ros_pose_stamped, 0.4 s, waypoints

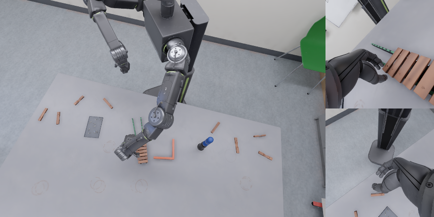R 352 18 290, 52 -43 -74, -77 14 -63, 25, tips 13 21 104, 20 58 105, 6 58 105, -8 34 55, -18 33 50. L 423 416 35, 0 0 -100, 56 83 1, 22, tips 13 -22 105, 20 -56 105, 5 -57 106, -8 -33 56, -17 -33 50. Base. Camera 390 686 1137, -19 -35 -92, -92 38 5
right_pose: {position: {x: 0.3515, y: 0.0182, z: 0.2899}, orientation: {x: -0.554, y: 0.749, z: -0.353, w: 0.088}}
right_gripper: {position: 0.0246}
right_thumb: {thumb_x: 0.0131, thumb_y: 0.0206, thumb_z: 0.1045}
right_index: {index_x: 0.0195, index_y: 0.0581, index_z: 0.1053}
right_middle: {middle_x: 0.0057, middle_y: 0.0576, middle_z: 0.1051}
right_ring: {ring_x: -0.0084, ring_y: 0.0339, ring_z: 0.0554}
right_little: {little_x: -0.0183, little_y: 0.0328, little_z: 0.0495}
left_pose: {position: {x: 0.4230, y: 0.4157, z: 0.0353}, orientation: {x: 0.292, y: 0.956, z: 0.002, w: 0.001}}
left_gripper: {position: 0.0225}
left_thumb: {thumb_x: 0.0128, thumb_y: -0.0215, thumb_z: 0.1047}
left_index: {index_x: 0.0200, index_y: -0.0564, index_z: 0.1049}
left_middle: {middle_x: 0.0051, middle_y: -0.0567, middle_z: 0.1056}
left_ring: {ring_x: -0.0081, ring_y: -0.0335, ring_z: 0.0556}
left_little: {little_x: -0.0175, little_y: -0.0331, little_z: 0.0503}
base: {forward: 0.0000, left: 0.0000, turn_left: 0.000}

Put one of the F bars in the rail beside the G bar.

right_pose: {position: {x: 0.3515, y: 0.0181, z: 0.2900}, orientation: {x: -0.554, y: 0.749, z: -0.353, w: 0.088}}
right_gripper: {position: 0.0243}
right_thumb: {thumb_x: 0.0132, thumb_y: 0.0206, thumb_z: 0.1045}
right_index: {index_x: 0.0195, index_y: 0.0582, index_z: 0.1053}
right_middle: {middle_x: 0.0057, middle_y: 0.0577, middle_z: 0.1051}
right_ring: {ring_x: -0.0084, ring_y: 0.0332, ring_z: 0.0548}
right_little: {little_x: -0.0173, little_y: 0.0329, little_z: 0.0490}
left_pose: {position: {x: 0.3989, y: 0.4219, z: 0.0939}, orientation: {x: 0.224, y: 0.975, z: 0.003, w: 0.001}}
left_thumb: {thumb_x: 0.0130, thumb_y: -0.0216, thumb_z: 0.1047}
left_ring: {ring_x: -0.0081, ring_y: -0.0334, ring_z: 0.0555}
left_little: {little_x: -0.0173, little_y: -0.0331, little_z: 0.0505}
